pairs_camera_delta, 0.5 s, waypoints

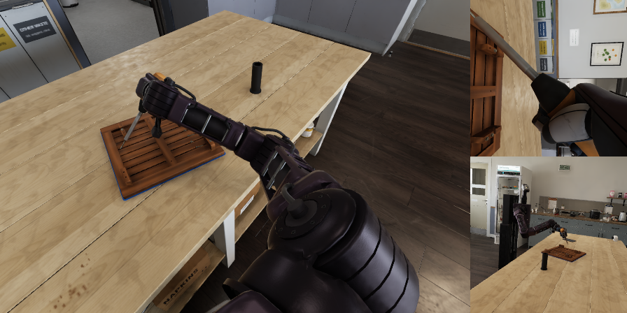R -212 -169 639, 15 -13 98, -89 -45 8, 0, tips 31 50 88, 17 31 69, 4 25 65, -7 21 62, -18 22 63. Base. Head -51 50. Camera 1300, 0 -64 -77

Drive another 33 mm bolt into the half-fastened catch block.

position x=-50 y=-41 z=-18 rotation rx=+15.2 ry=+0.2 rz=-15.0 thumb thumb_x=-2 thumb_y=+10 thumb_z=-6 index index_x=+1 index_y=+5 index_z=-25 middle middle_x=+0 middle_y=+13 middle_z=-19 ring ring_x=-2 ring_y=+14 ring_z=-18 little little_x=-1 little_y=+10 little_z=-27 | base forward=+0 left=+0 turn_left=+0.1
